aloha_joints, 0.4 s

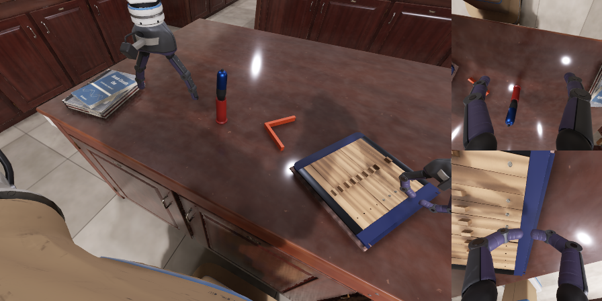R joints 98 9 -131 40 -66 33 -118, 534 -287 58, 0 0 -100, -45 -89 0, 11, tips 0 -14 130, 0 14 130. L joints -34 147 35 94 -69 41 57, 410 370 260, 0 0 -100, -17 99 0, 126, tips 0 75 146, 0 -74 146. Torso joints 441. Base. Head 28 50. Camera 96 37 545, 56 30 -77, 47 -88 0
[-0.585, 2.560, 0.618, 1.643, -1.205, 0.719, 0.994, 1.00, 0.000, 0.075, 0.146, 0.000, -0.074, 0.146, 1.709, 0.164, -2.281, 0.692, -1.154, 0.585, -2.053, 0.09, 0.000, -0.014, 0.130, 0.000, 0.014, 0.130, 0.441, 0.000, 0.000, 0.000, 0.489, 0.874]

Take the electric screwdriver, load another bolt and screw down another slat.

[-0.585, 2.560, 0.618, 1.643, -1.206, 0.720, 0.994, 1.00, 0.000, 0.074, 0.147, 0.000, -0.074, 0.146, 1.746, 0.170, -2.278, 0.716, -1.182, 0.595, -2.055, 0.09, 0.000, -0.014, 0.130, 0.000, 0.013, 0.131, 0.440, 0.000, 0.000, 0.000, 0.487, 0.874]
